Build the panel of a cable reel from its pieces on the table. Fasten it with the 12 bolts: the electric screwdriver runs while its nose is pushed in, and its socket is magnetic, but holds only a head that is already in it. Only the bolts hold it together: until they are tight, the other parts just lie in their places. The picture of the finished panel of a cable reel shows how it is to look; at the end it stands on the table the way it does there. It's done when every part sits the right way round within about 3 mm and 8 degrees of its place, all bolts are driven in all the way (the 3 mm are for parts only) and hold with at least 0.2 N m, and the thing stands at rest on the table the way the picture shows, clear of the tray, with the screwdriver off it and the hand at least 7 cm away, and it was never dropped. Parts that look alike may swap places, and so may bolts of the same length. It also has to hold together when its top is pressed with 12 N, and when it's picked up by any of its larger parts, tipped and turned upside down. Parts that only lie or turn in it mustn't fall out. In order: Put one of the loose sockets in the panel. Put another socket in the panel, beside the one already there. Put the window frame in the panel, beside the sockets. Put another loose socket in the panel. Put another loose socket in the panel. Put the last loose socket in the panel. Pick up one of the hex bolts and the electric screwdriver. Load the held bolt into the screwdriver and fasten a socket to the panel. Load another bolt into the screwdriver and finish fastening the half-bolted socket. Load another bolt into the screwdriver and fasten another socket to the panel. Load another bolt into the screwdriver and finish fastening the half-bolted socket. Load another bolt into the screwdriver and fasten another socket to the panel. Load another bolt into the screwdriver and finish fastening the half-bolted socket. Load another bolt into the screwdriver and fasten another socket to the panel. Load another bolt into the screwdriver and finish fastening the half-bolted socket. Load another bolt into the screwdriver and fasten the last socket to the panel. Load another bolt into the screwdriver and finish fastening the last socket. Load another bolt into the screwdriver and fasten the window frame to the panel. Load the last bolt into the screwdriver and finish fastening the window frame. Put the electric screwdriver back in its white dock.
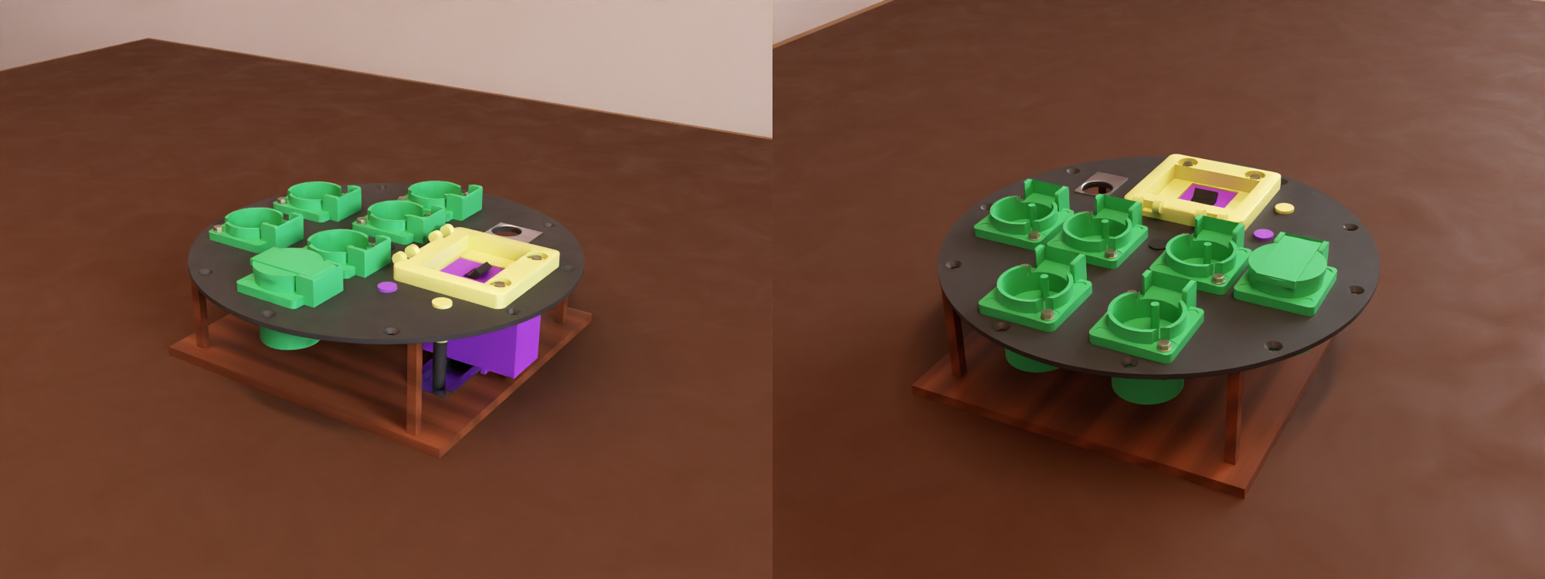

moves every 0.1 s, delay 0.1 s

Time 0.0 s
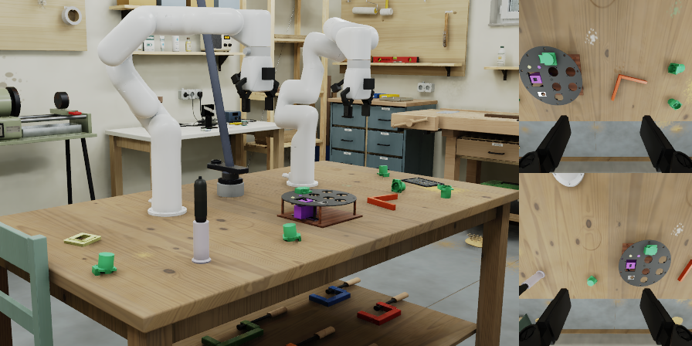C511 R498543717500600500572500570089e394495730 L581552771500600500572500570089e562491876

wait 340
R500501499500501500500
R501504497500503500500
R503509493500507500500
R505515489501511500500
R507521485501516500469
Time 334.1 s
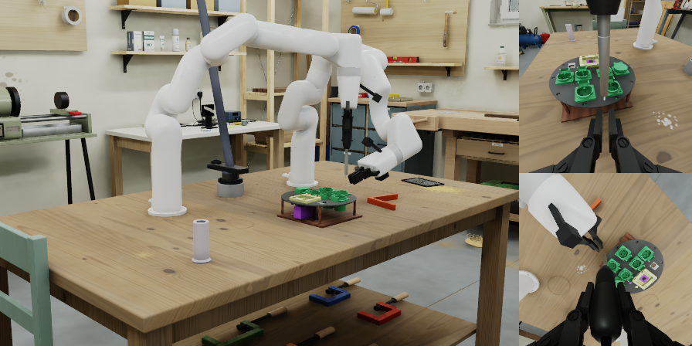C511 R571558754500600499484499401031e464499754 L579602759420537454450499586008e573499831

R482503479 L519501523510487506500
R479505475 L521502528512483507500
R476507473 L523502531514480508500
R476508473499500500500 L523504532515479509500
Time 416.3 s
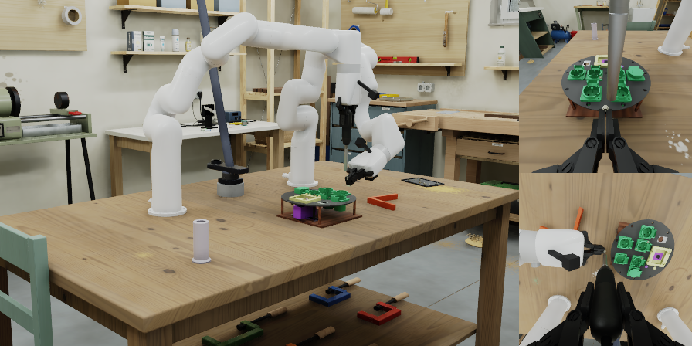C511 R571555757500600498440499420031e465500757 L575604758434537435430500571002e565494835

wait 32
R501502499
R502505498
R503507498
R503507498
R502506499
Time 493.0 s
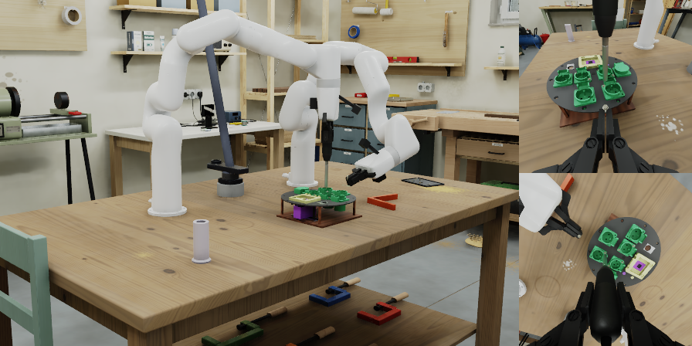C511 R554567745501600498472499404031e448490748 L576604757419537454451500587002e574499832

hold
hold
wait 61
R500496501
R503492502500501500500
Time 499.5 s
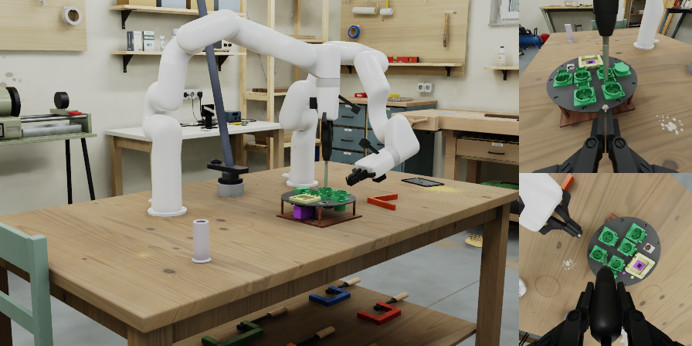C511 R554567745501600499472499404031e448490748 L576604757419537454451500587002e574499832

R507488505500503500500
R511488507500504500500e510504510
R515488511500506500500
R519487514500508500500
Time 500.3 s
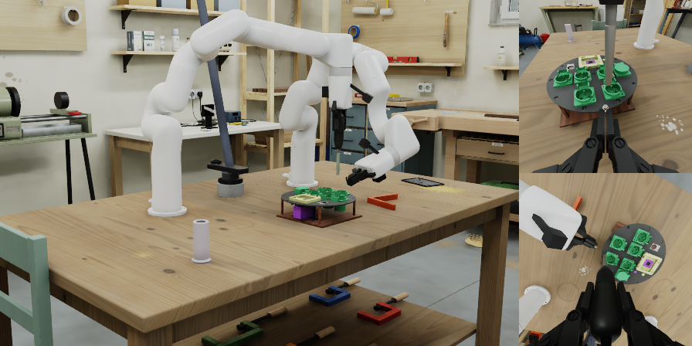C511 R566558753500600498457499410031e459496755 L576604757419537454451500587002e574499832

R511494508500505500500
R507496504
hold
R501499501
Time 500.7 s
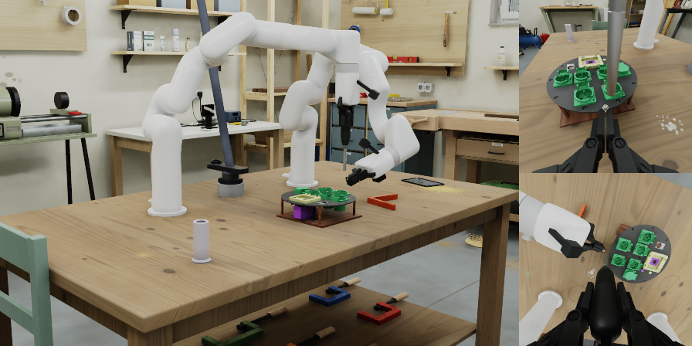C511 R571555756500600498450498413031e464500757 L576604757419537454451500587002e574499832

hold
hold
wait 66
R501501499
R503504499
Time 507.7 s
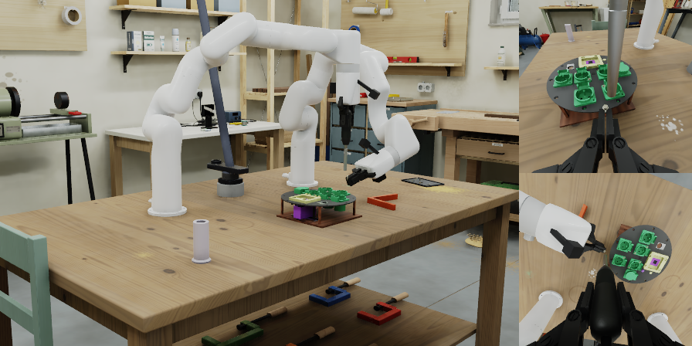C511 R571555756500600498450499413031e464500757 L576604757419537454451500587002e574499832

R505507498500501500500
R505507498
R503506498
R501504499
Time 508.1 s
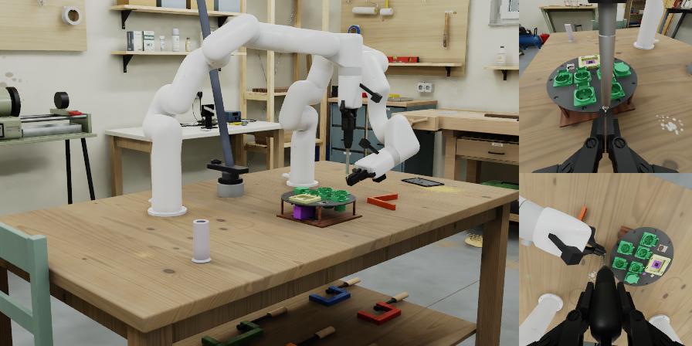C511 R573558755500600498449499414031e466501757 L576604757419537454451500587002e574499832

R500503500500498500500
R500502499500496500500
R500501500500496500500
hold
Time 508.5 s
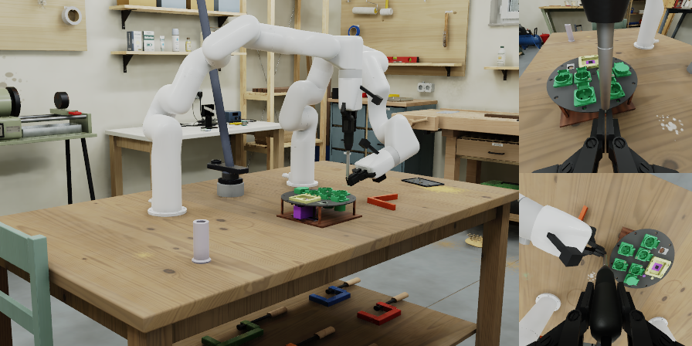C511 R573560755500600498453499412031e466501757 L576604757419537454451500587002e574499832

R500499500499502500500
R501499500499506500500
R500499500500507500500
R500499500500506500500
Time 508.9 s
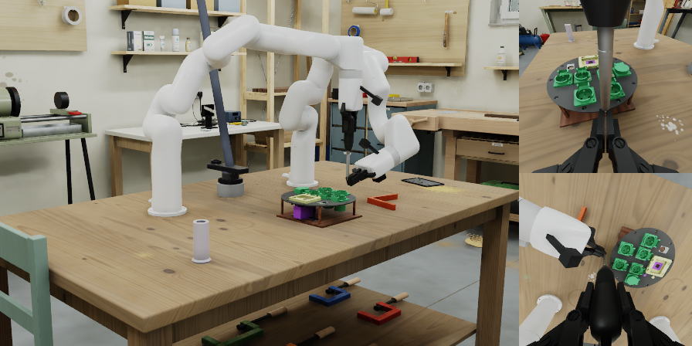C511 R573560755500600498449498414031e466501757 L576604757419537454451500587002e574499832

hold
R500500501499498500500
R500500500500496499500
R499501499500497500500
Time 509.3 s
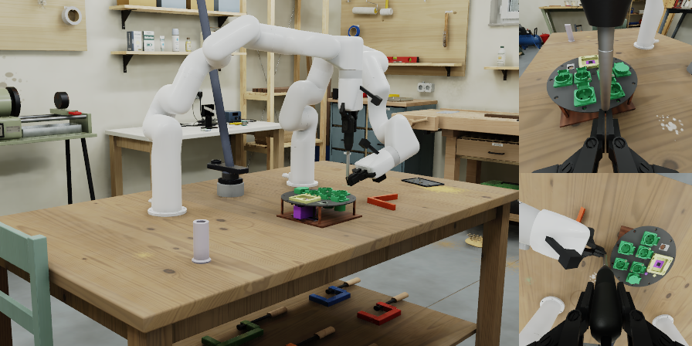C511 R573560756500600498447498416031e466501758 L576604757419537454451500587002e574499832

hold
hold
R500500500
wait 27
L500499500500500500514
L500499500500500500503
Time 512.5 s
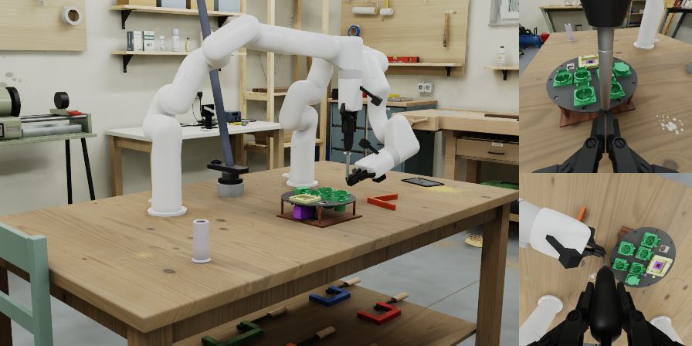C511 R573560755500600498449498414031e466501757 L576604757419537454451500587002e574499832

hold
hold
hold
hold
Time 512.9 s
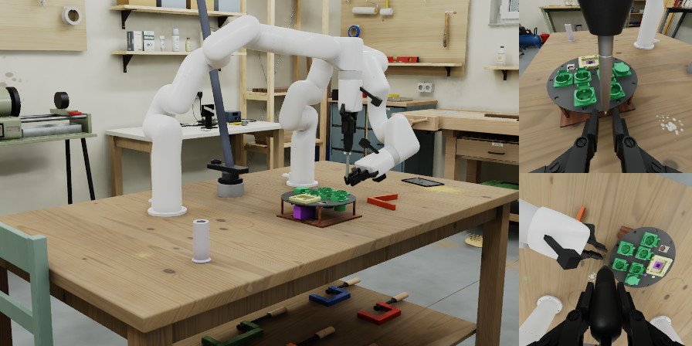C511 R573561755500600498449498414031e466501757 L576603757419537454451500587014e574499832

hold
hold
hold
hold
R500498500 L501500501
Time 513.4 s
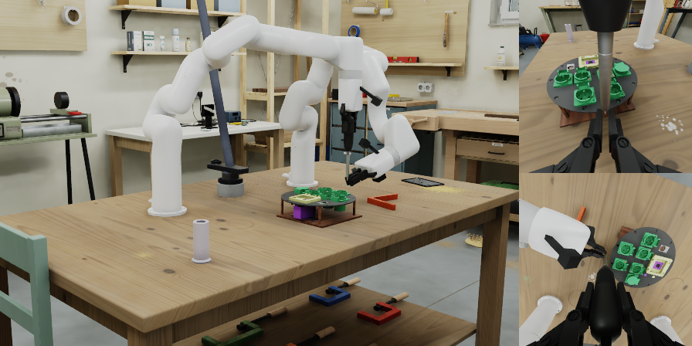C511 R573561755500600498449498414031e466501757 L576604757419537454451500587008e574499832

R499497499 L503499502
R498495499 L506497503
R496494498 L508496504500500499500
R494494499 L510496507501500498500
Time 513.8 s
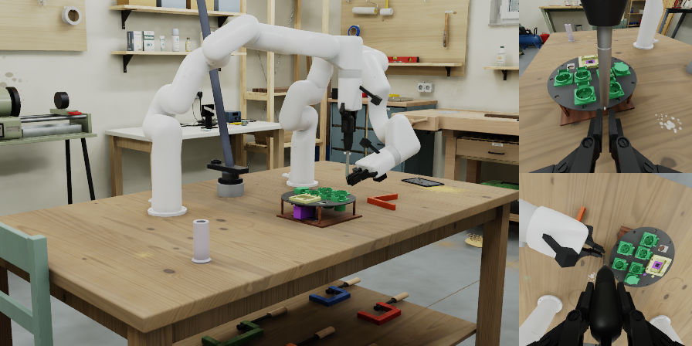C511 R573560755500600498449498414031e466501757 L577603758419537454451500587008e574499832

R491496499 L513495511504500494500
R487499500 L517494515506500490500
R482502500 L518494519508501485500
R479506502 L519497525511501481500
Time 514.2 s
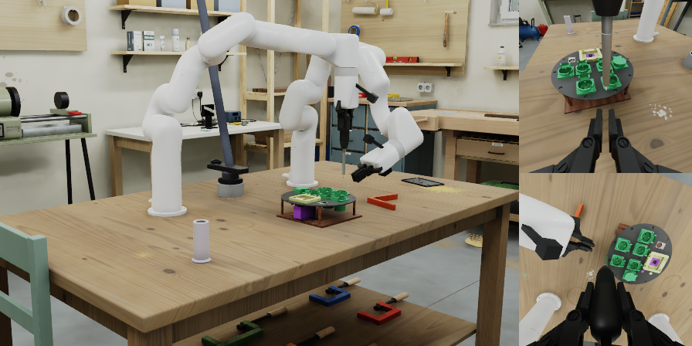C511 R569558755500600498449498414031e462498756 L583601762423546456451500587008e571496836

R477507503 L522496527513501478500
R478508503 L524497530514501476500
R481507502 L527497533514500475500
R484506503 L529498535514500475500
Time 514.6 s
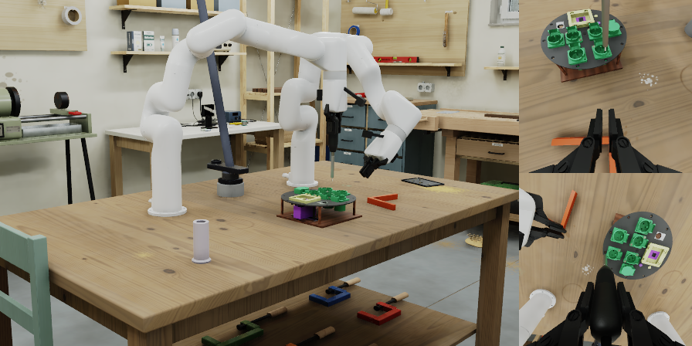C511 R559561756501600498449498414031e452493753 L592600774441574468452500587008e559490845

R489503502 L531500537514501476500
R494501501 L532501539513501477500
R497500500 L533502541512501479500
L533502541511501481500
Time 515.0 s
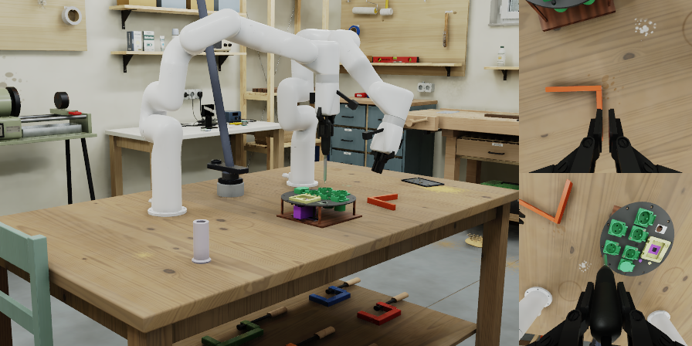C511 R554564757500600498449498414031e448491751 L605599790471594484452500588008e549487854

L532504541510501483500
L532504540508500485500
L531506541507500487500
L532506542507501489500
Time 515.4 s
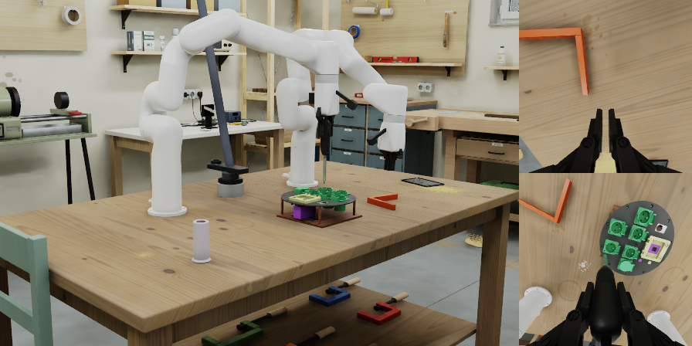C511 R554564756500600498449498414031e448491751 L620601807495600497453500588008e545487859

L531507541506501491500
L533507541505500492500
L532507540504500493500
L532508541503501494500
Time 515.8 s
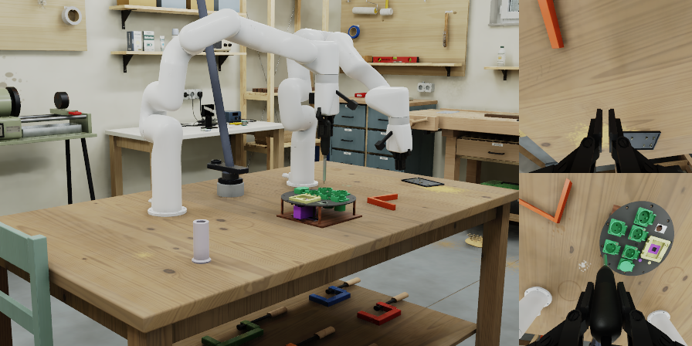C511 R554564756500600498449498414031e448491751 L634603825509599505453500588008e547487859

L533510541502500495500
L532512539502500497500
L532513540501500498500
L531513540501501498500
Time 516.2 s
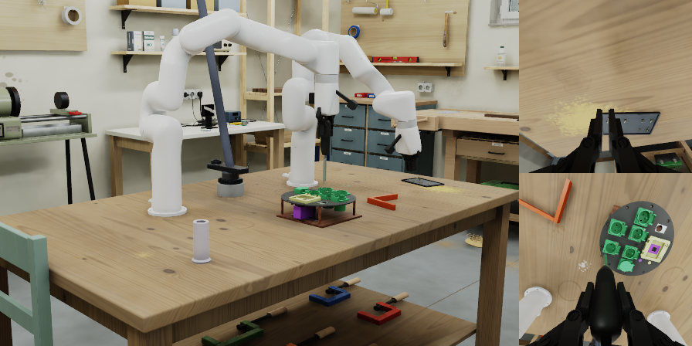C511 R554564756500600498449498414031e448491751 L648608842516598509454500589008e555488856

L528513537
L526513534
L522513528500500499500
L517512521
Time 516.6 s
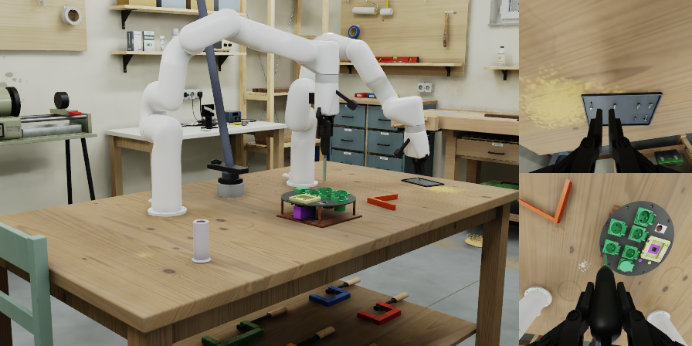C511 R554564756500600498449498414031e448491751 L660613858517598509454500589008e567491854

L511508512
L507504508
L503502504500500499500
hold
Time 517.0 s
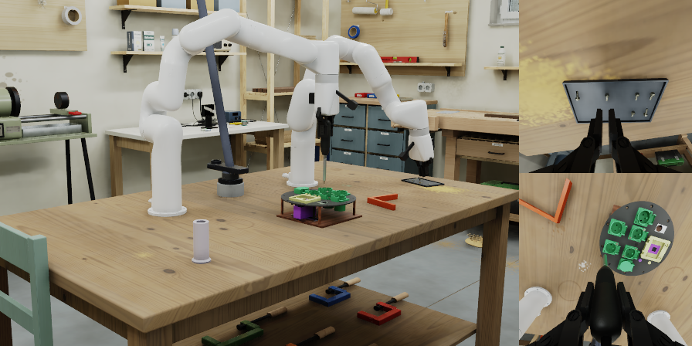C511 R554564756500600498449498414031e448491751 L665617864517598509455500589008e574494854

hold
hold
hold
hold
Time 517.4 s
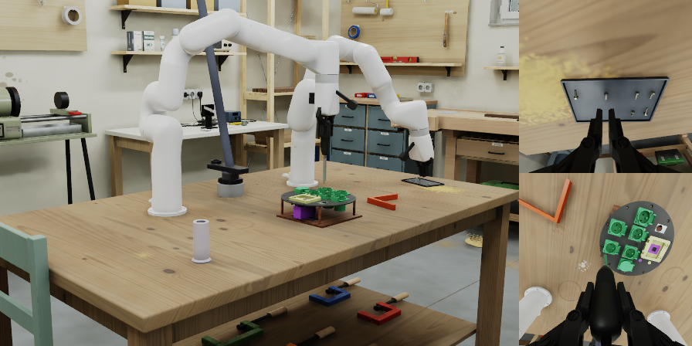C511 R554564756500600498449498414031e448491751 L666617865518598509455500589008e574494854

hold
hold
hold
hold
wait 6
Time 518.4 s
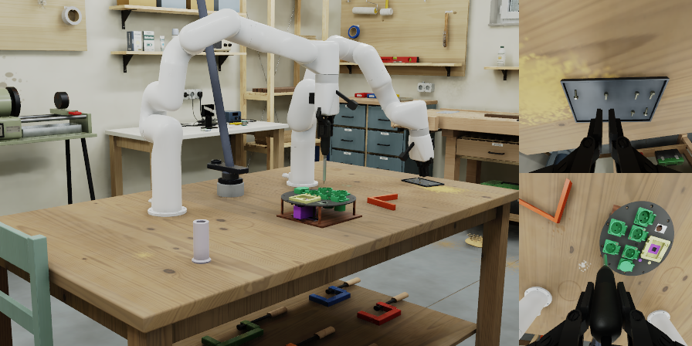C511 R554564756500600498449498414031e448491751 L666617865518598509455500589008e574494854

hold
hold
hold
hold
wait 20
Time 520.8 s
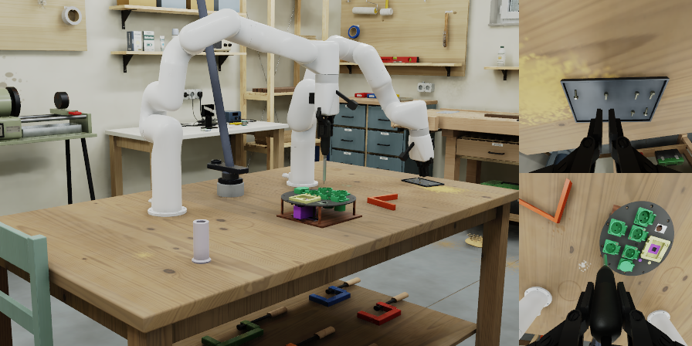C511 R554564756500600498449498414031e448491751 L666617865518598509455500589008e574494854

hold
hold
hold
hold
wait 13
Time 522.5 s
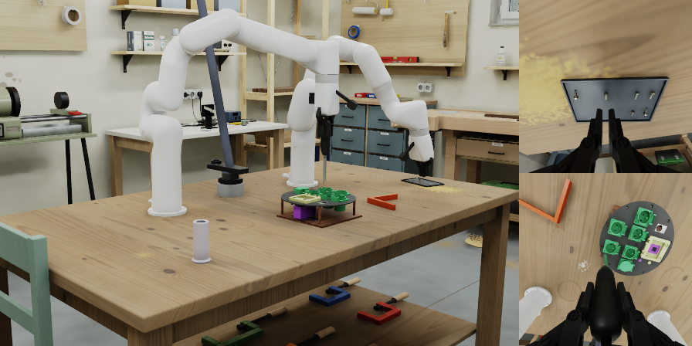C511 R554564756500600498449498414031e448491751 L666617865518598509455500589008e574494854

hold
hold
hold
hold
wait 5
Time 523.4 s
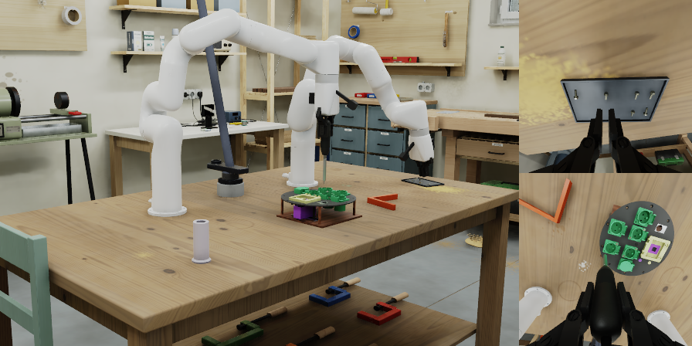C511 R554564756500600498449498414031e448491751 L666617865518598509455500589008e574494854

hold
hold
hold
hold
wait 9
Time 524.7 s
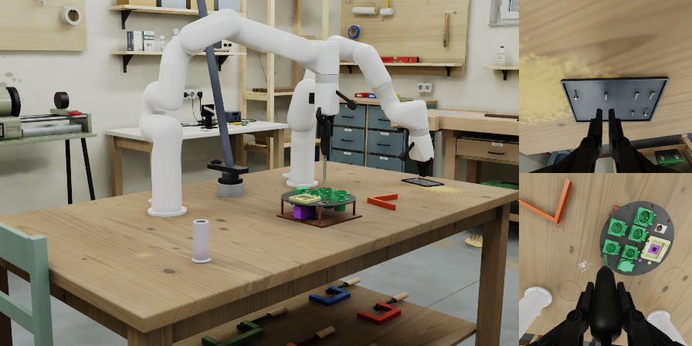C511 R554564756500600498449498414031e448491751 L666617865518598509455500589008e574494854

hold
hold
hold
hold
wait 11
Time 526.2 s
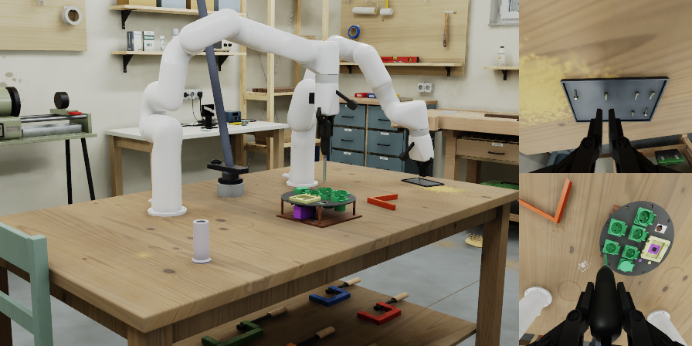C511 R554564756500600498449498414031e448491751 L666617865518598509455500589008e574494854

hold
hold
hold
hold
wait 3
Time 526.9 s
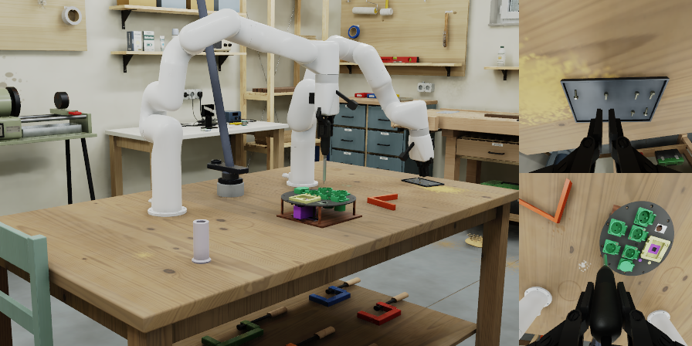C511 R554564756500600498449498414031e448491751 L666617865518598509455500589008e574494854

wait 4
R502501500 L500502500
R504505500 L500506500
R504508499 L499510500
R503508499 L499511500
R502506499 L500510500
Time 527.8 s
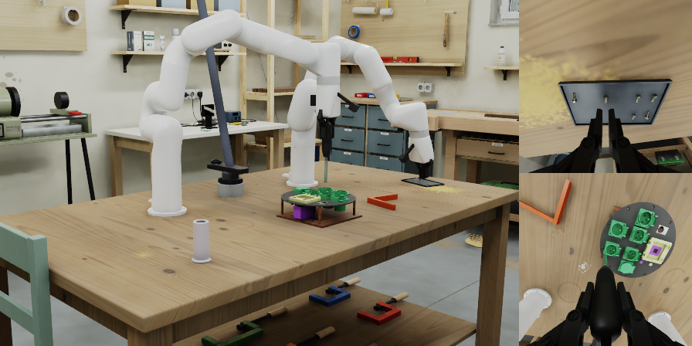C511 R555566756500600498449498414031e449491752 L666619865518598509455500589008e576495854

R500504500 L500509500
R500502500 L501506500
R500501500 L501504500
hold
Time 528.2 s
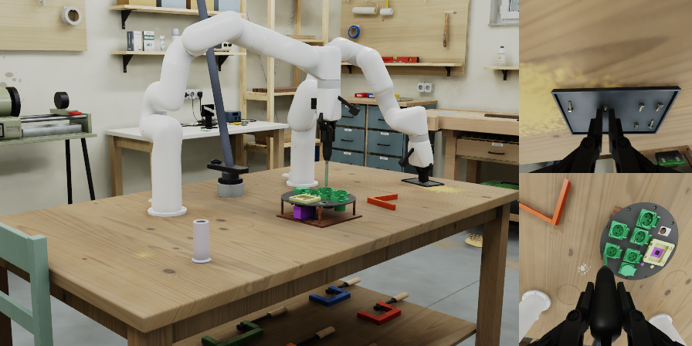C511 R556568756500600498449498414031e450492752 L666623865518598509455500589008e578496853

hold
L500501500500500500492
hold
hold
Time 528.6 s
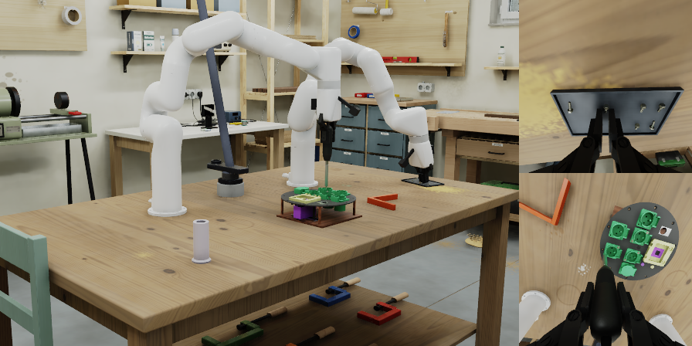C511 R556568756500600498449498414031e450492752 L666623865518598509455500589007e579496853

hold
hold
hold
hold
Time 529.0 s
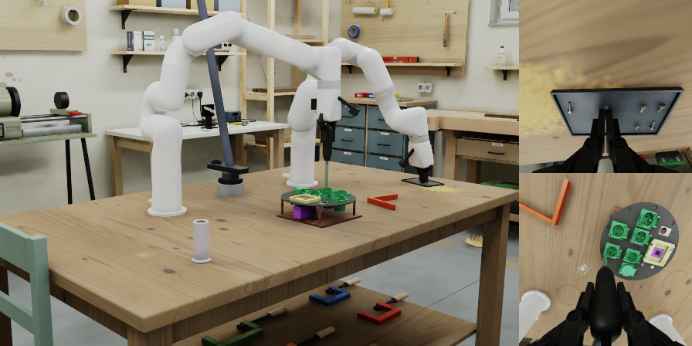C511 R556568756500600498449498414031e450492752 L666623865518598509455500589002e579496853

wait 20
L500499500
R500500500 L500497500
R500501500 L499493498
R500502500 L496490495499500502500
R500502500 L491489488498500504500
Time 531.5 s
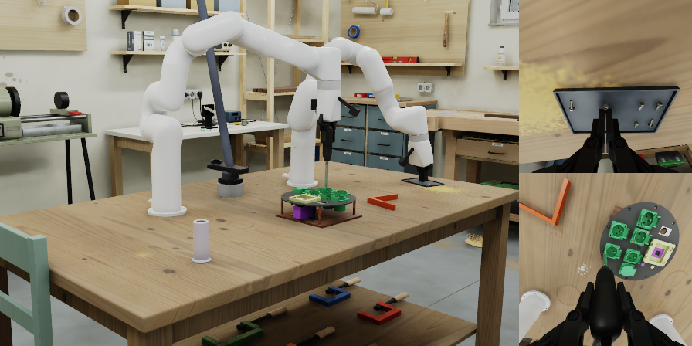C511 R556569756500600498449498414031e450492752 L665622864518598509455500589002e578496853

R500502500 L486489481497500506500
R500502500 L479491474496500509500
R500502500 L473492469494500511500
R500503500 L469493461493500512500
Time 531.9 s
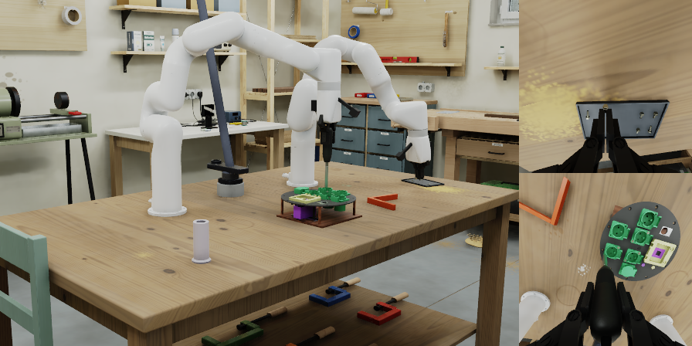C511 R556570756500600498449498414031e450492752 L658618855508600504454500589002e572493854

R499505500500500499500 L467495459493500513500
L467496458493500514500
R499504500 L467495459493500514500
L467495460493500514500
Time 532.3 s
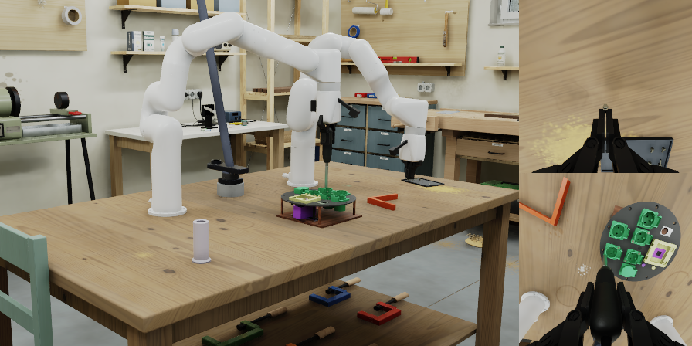C511 R556570756500600498449498414031e450492752 L644615838489599494454501589002e567491853

R500505500 L467495462492499514500
L466495459492499514500
L466494459492500514500
L467494459492500514500
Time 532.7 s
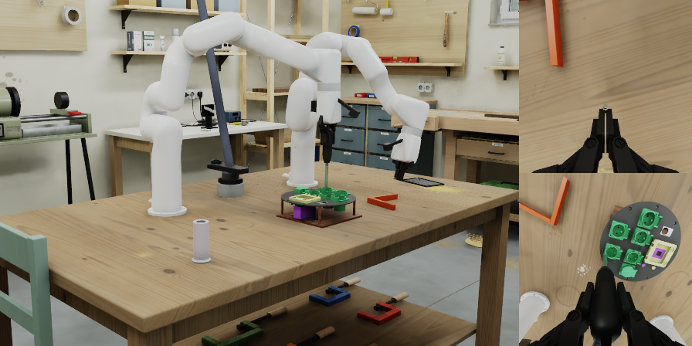C511 R556570756500600498449498414031e450492752 L629613821470594483453501588002e565490852

R500505500 L468495461492499514500
L468496460493500514500
L469496461493500513500
L468494460492499513500
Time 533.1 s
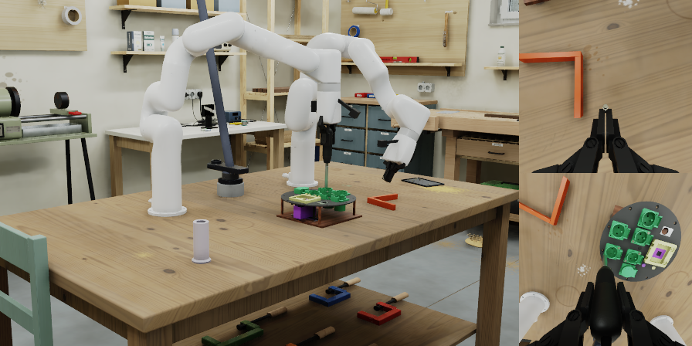C511 R556570756500600498449498414031e450492752 L615611804452584474453500588002e566491850

R500505500 L467493460492499513500
L467493461493500514500
L468494462493499514500
R500505500 L468495462492499513500
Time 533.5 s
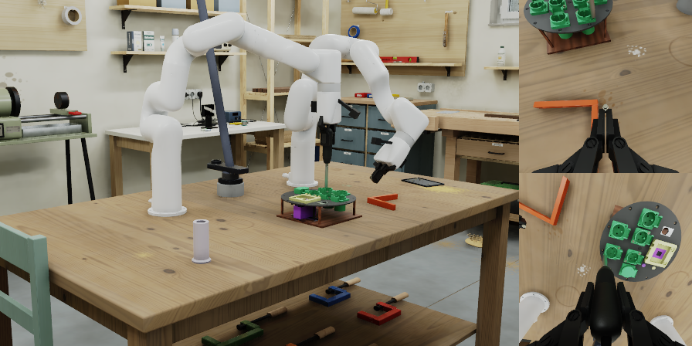C511 R556571756500600498449498414031e450492753 L602608789439572467453500588002e568492846

R499505500 L467495460492499513500
L468495462493499513500
L470495464493499513500
R500505500 L472495467493499512500
